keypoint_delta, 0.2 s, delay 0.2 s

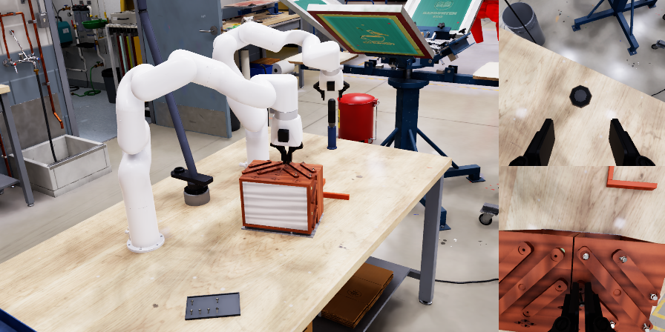R 82 663 1631, -2 99 12, 96 5 -27, 6. L 322 637 2252, 9 87 49, 98 0 -18, 62. Camera 907, -3 39 92, 100 7 0

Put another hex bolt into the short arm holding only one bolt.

R501507500505500499494499502 L500500500
